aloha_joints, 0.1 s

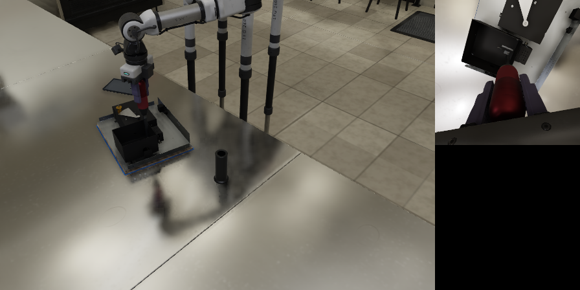R joints -68 102 93 104 79 84 44, 721 136 220, 0 -2 -100, -98 -20 0, 35. Torso joints 682. Base. Camera 1401 910 856, -63 -44 -64, -58 82 0
[-1.188, 1.777, 1.629, 1.808, 1.374, 1.458, 0.762, 0.32, 0.682, 0.000, 0.000, 0.000]

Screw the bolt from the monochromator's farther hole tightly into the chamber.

[-1.185, 1.778, 1.627, 1.806, 1.373, 1.459, 0.761, 0.23, 0.682, 0.000, 0.000, 0.000]
